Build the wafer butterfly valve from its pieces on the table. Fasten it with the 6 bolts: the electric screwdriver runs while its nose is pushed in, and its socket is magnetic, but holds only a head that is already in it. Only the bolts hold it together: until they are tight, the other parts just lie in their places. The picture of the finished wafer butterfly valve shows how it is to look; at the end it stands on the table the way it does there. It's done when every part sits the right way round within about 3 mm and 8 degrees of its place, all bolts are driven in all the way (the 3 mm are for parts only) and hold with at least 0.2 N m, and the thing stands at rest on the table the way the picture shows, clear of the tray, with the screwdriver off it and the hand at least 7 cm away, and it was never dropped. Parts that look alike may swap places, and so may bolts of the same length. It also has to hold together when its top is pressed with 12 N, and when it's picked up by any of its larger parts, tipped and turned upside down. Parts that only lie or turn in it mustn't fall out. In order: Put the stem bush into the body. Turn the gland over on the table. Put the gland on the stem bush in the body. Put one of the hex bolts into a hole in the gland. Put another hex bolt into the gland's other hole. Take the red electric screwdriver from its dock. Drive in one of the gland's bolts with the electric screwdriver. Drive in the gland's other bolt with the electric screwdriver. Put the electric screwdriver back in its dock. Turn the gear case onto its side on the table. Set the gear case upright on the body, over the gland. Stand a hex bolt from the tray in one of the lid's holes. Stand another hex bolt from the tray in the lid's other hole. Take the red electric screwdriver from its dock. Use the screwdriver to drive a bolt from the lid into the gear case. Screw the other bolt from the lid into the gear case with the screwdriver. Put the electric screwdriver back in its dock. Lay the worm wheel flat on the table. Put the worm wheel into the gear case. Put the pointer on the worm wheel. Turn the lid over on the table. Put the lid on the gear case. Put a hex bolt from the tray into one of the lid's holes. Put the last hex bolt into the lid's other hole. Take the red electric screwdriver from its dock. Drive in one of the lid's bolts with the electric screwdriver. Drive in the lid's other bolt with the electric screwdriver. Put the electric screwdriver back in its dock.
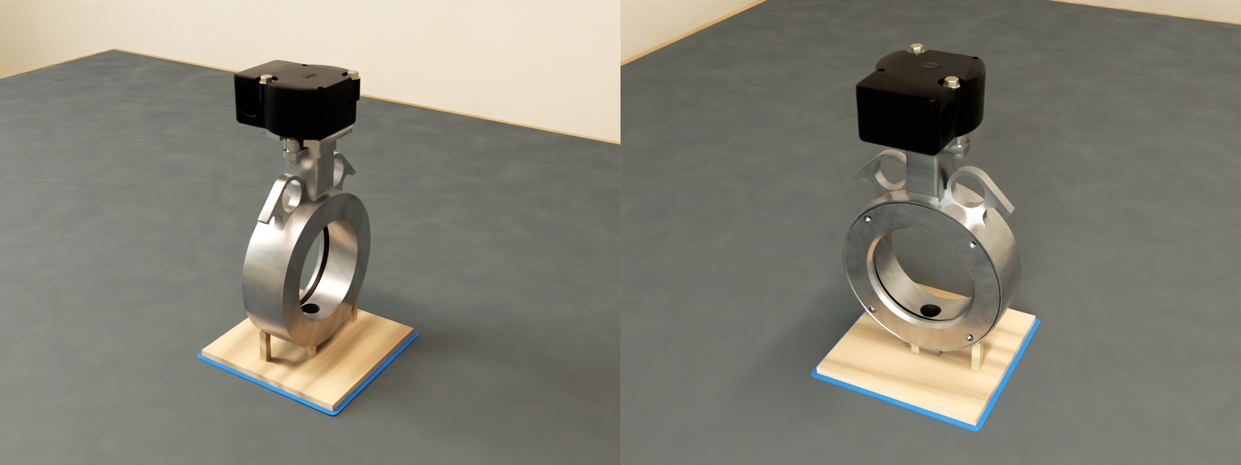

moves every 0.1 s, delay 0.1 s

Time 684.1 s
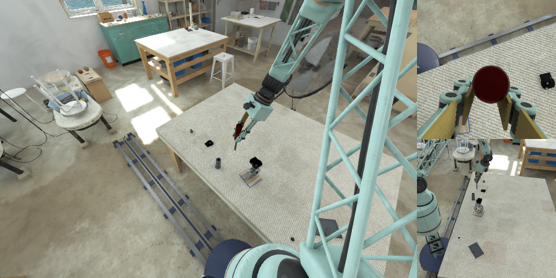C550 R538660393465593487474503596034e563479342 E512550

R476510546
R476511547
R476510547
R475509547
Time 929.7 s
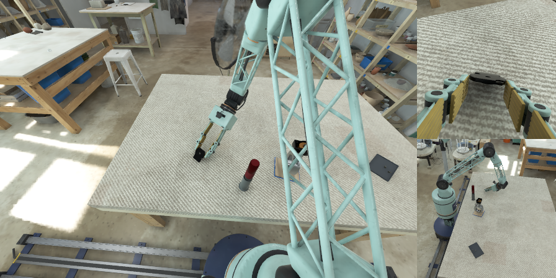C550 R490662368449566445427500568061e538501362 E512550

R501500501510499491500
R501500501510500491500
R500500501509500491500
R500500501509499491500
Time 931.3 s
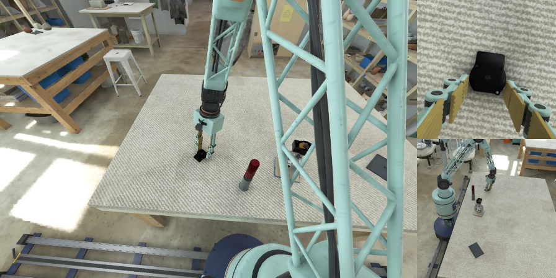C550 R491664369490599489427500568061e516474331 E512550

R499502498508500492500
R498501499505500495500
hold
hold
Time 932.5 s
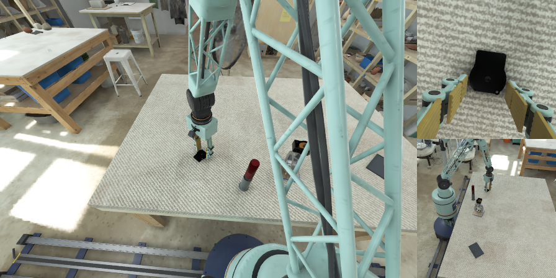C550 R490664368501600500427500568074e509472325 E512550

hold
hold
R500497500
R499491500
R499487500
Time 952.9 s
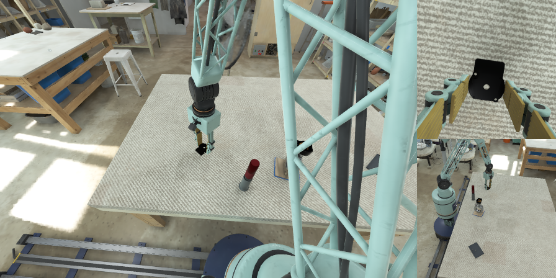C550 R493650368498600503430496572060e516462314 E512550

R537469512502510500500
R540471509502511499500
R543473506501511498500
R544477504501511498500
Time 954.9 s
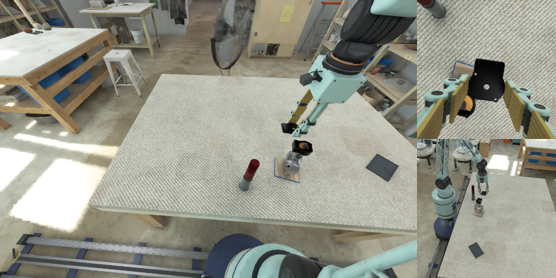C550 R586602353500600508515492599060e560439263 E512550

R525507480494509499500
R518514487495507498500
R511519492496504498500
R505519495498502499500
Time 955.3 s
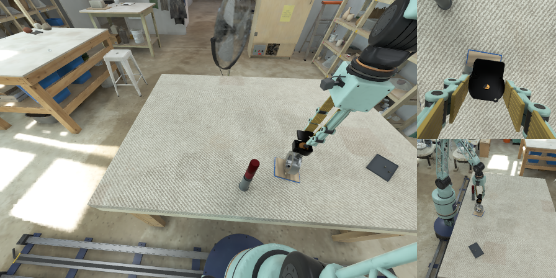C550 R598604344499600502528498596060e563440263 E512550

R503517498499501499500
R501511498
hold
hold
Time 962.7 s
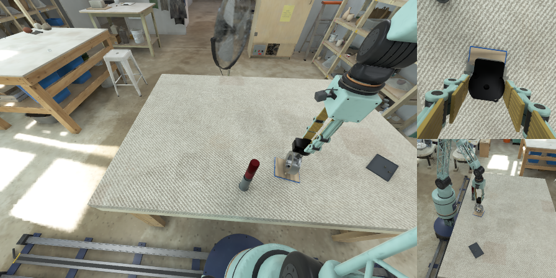C550 R599613343501600501530499595060e566441269 E512550

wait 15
R500501501
R500502501
R500502500
hold
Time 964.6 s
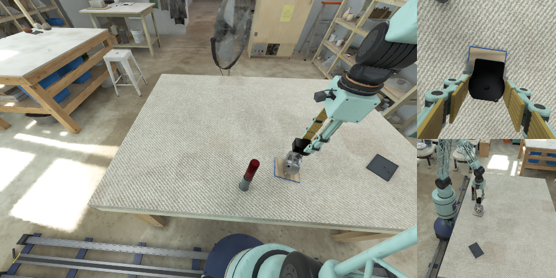C550 R599614343501600500530499595060e567441270 E512550

R500501500
R500502500
R500502499
R500501499
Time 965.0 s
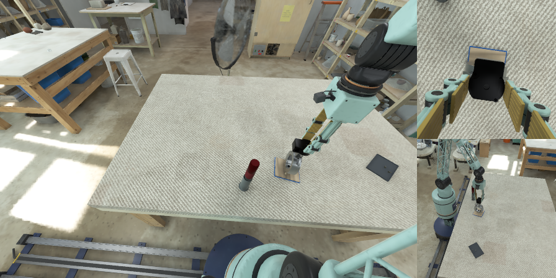C550 R599614343501600500530499595060e567442271 E512550

R500501500
R499501500
R499501500
R500501500
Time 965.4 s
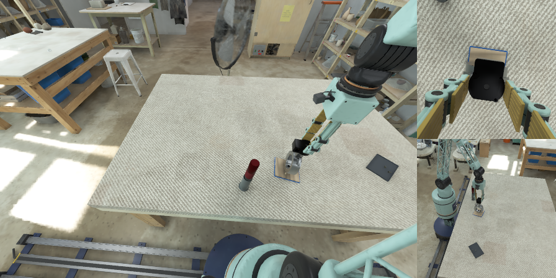C550 R599615343501600501530499595060e567442271 E512550

R500502500
hold
R500501500
hold
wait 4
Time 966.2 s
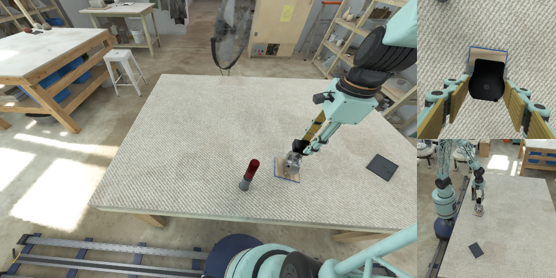C550 R599615343500600500530500595060e567442271 E512550

R500501500500500500515
R500501500500500500510
hold
hold
hold
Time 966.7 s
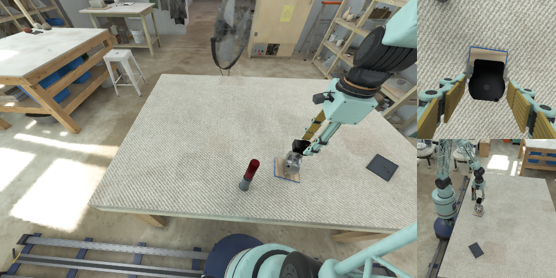C550 R599615343500600500530500595071e567442272 E512550

hold
hold
R500495500
R500490500
R499485500
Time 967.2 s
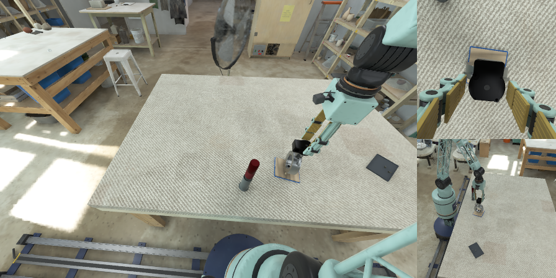C550 R599615343500600500530500595071e567442271 E512550

R499483501
R500486501
R501490501
hold
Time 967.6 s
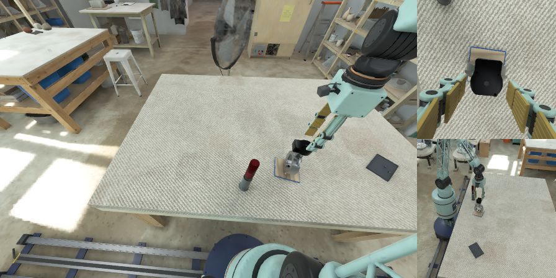C550 R599608343501600501530499595071e565440266 E512550

R500499499
hold
hold
hold
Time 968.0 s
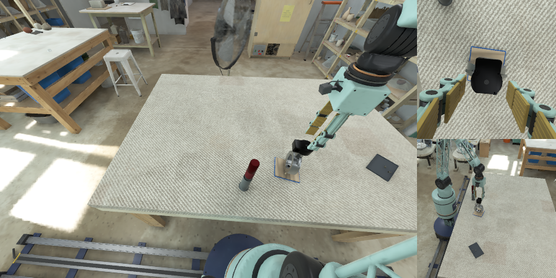C550 R599607343500600500530500595071e564440265 E512550

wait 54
R499500500500503500500
R498500500500508500500
R497501500500513500505
R498502500501516500500
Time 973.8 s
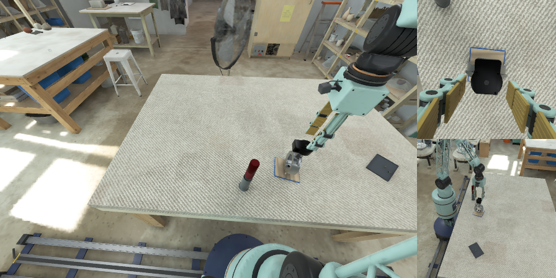C550 R598607343501600500536500593071e564440265 E512550

R499502500501517500500
R499502499500518501500
R499502500500518501500
R499502500500518500500
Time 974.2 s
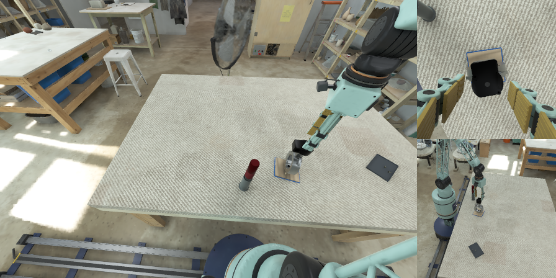C550 R597608343500600501559499581076e564440265 E512550

R499502500500518500500
R499502500500517500503
R499502500500517500503
R499502500500518500503
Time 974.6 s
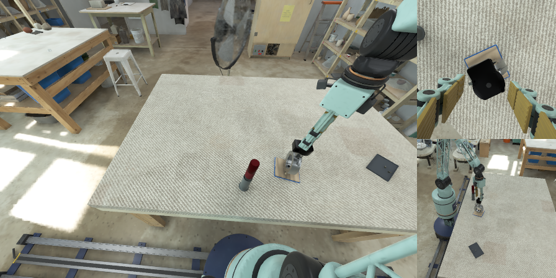C550 R597609343500600501579499562076e564440266 E512550

R499503501500518500497
R499502500500517500500
R499502500500517500500
R500502500500517500500
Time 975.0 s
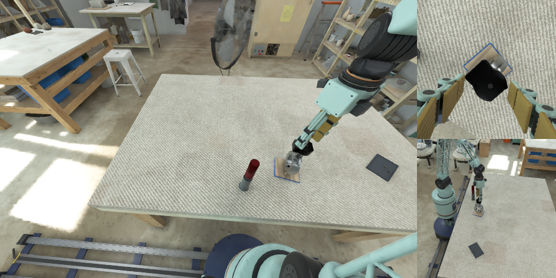C550 R596610343501600500593499538076e564441267 E512550

R500502500500518500500
R499502500500518501500
R499502500500517501505
R500503500500517500500
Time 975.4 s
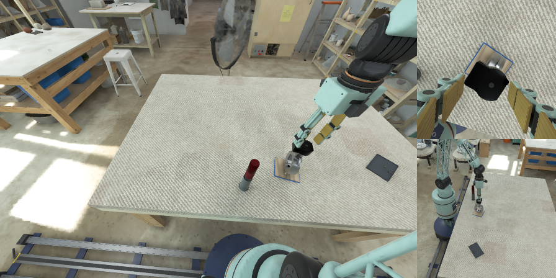C550 R596611343500600500599500511076e565441268 E512550

R500503500500518500500
R500503500500518500500
R500503500500516500500
R499504500500513500500
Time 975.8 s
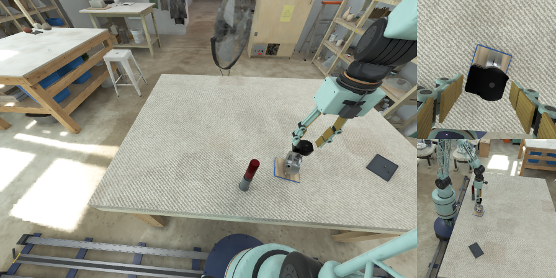C550 R596612343500600500599500483081e565441269 E512550

R499505500500509500500
R500506500500504500503
R500506500
R500505500
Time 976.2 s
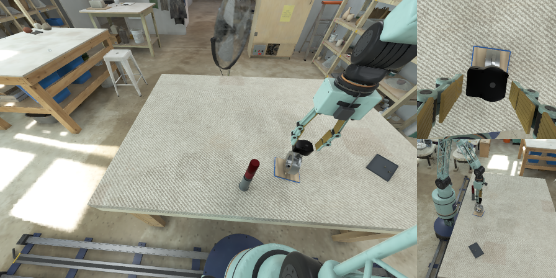C550 R596614343500600500595500469081e566442271 E512550

R500503500500500500495
R500502500
R500502500
R499502500
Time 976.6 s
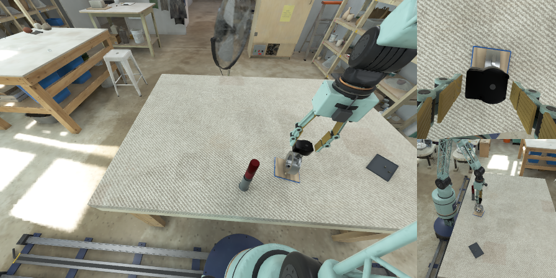C550 R596616343500600500595500469079e566442272 E512550

hold
R500501500
hold
hold
hold
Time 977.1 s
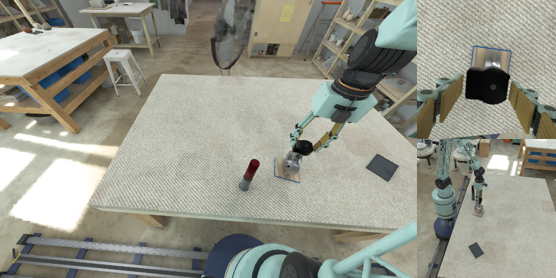C550 R596616343500600500595500469080e567442273 E512550

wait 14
R500501500500500500481
hold
R500500500
hold
hold
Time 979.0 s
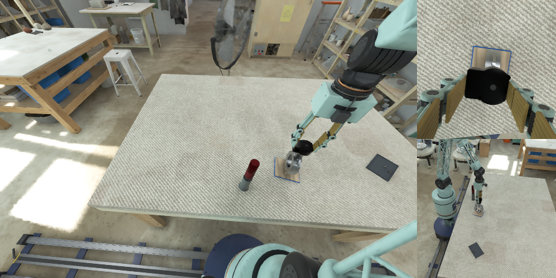C550 R596617343500600500595500469068e567442273 E512550

hold
R500499500500500500490
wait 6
R500500500500500500514
R500500500500500500511
hold
hold
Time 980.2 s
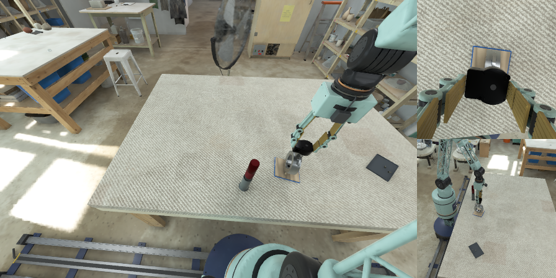C550 R596617343501600500595499469079e567442273 E512550

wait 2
R500499500
R500495500
R500489500
R500483500
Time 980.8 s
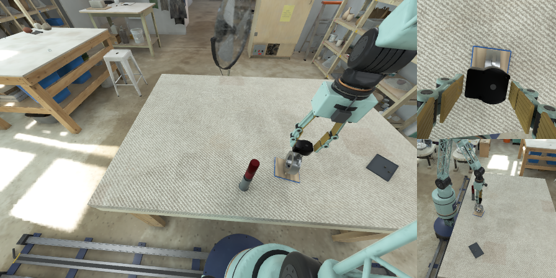C550 R596616343501600500595499469079e566442272 E512550

R500479499
R500483500
R501489501
R501495501
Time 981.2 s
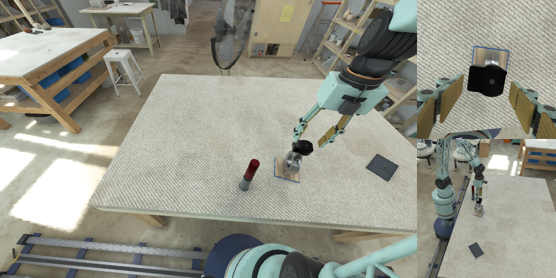C550 R596608343501600500595499469079e564440265 E512550

hold
hold
hold
hold
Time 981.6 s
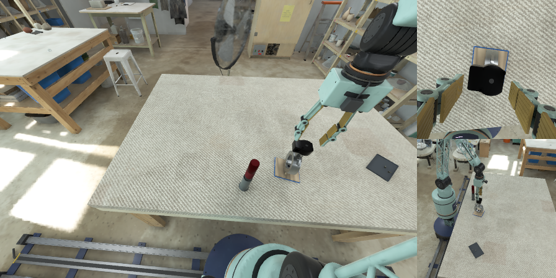C550 R596606343501600500595499469079e564440265 E512550

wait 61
R501499500
R506496498
R514492495500500500503
R527491491500500500503
R538493488500500500494
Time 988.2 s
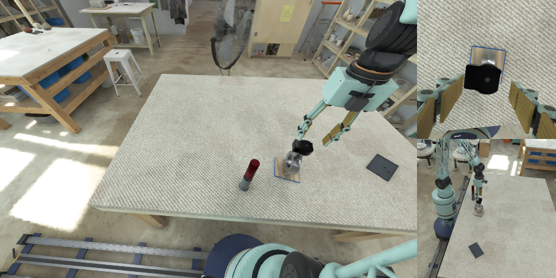C550 R599605342500600500595500469080e564440263 E512550

R544494485
R546494483500501499486
R546496482
R547497482499501498493
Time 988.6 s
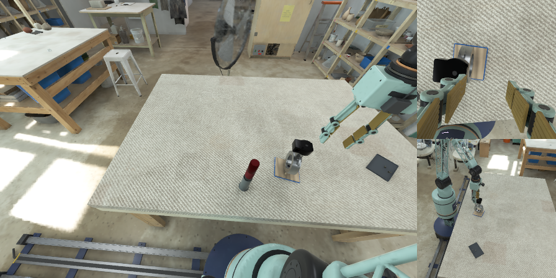C550 R617602336498600501595502469069e569440261 E512550

R548498483498501497500
R549498485498501497494
R550499490498502497500
R551501494498502497494
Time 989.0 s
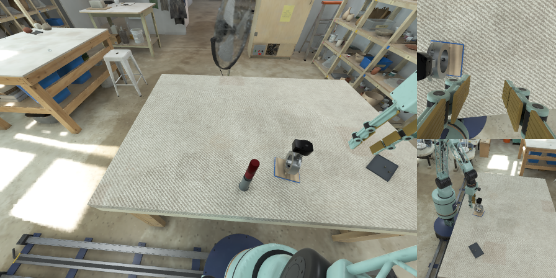C550 R635600329498600502595502468057e577441261 E512550

R550504499
R550506503499500497493
R551508508
R550509510499501498494
